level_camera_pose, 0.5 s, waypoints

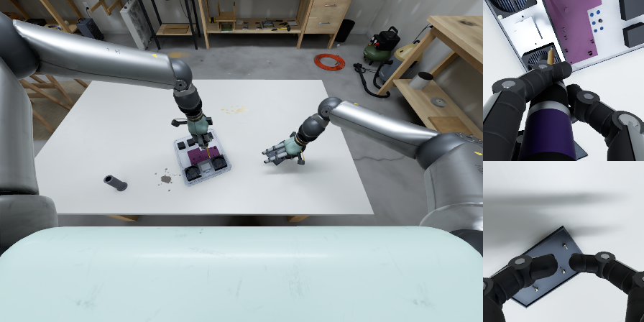R 203 667 395, -24 97 1, -96 -24 -15, 9, tips 0 -14 129, 23 102 129, 0 12 130, -23 102 129. L -158 563 431, 4 100 6, 0 -6 100, 24, tips 0 9 144, 23 -2 147, 0 -33 146, -23 10 140. Base. Head 0 60. Camera 749, 0 87 49, 100 0 0
R551667349476597501404476485009t500500500i500500500m500500500r500500500 L460641358504600506500494600024t500500500i500500500m500500500r500500500 B500500500 E500500

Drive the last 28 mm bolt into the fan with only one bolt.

R554669355482598503438491422009 L460640358504600506500494600009t500482491i500501499m500527491r500501500
